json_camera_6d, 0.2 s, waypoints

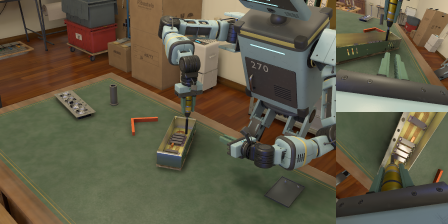R 87 -11 1598, -1 89 45, -92 17 -36, 32. L 228 108 1481, -57 -24 79, 82 -26 51, 12. Base. Camera 918, 2 -88 -48
{"right": {"position": [0.087, -0.011, 1.598], "rotation": [0.399, 0.418, -0.816, -0.917, 0.170, -0.361], "gripper": 0.032}, "left": {"position": [0.228, 0.108, 1.481], "rotation": [-0.078, -0.935, -0.347, 0.820, -0.258, 0.511], "gripper": 0.012}, "base": [0.000, 0.000, 0.000]}

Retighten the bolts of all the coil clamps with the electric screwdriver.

{"right": {"position": [0.086, -0.004, 1.601], "rotation": [0.400, 0.420, -0.815, -0.917, 0.173, -0.360], "gripper": 0.000}, "left": {"position": [0.228, 0.108, 1.481], "rotation": [-0.076, -0.934, -0.349, 0.820, -0.258, 0.511], "gripper": 0.012}, "base": [0.000, 0.000, 0.000]}
